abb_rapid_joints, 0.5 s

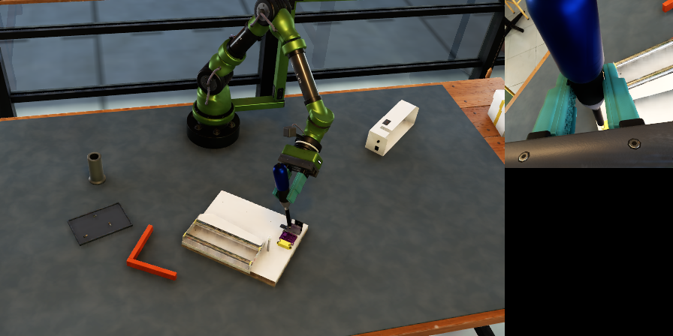R joints -54 27 -29 107 -82 55 -61, 493 82 192, 66 -56 -49, -72 -66 -22, 30. Camera 1477 -307 1243, -70 21 -68, 23 97 7
MoveAbsJ [-53.7,27.3,-28.7,107.2,-82.3,54.9,-60.8], vmax, fine, tool0;
g_MoveTo 29.5;

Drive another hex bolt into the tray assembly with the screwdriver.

MoveAbsJ [-52.9,34.2,-24.5,104.3,-88.8,58.8,-67.9], vmax, fine, tool0;
g_MoveTo 19.5;
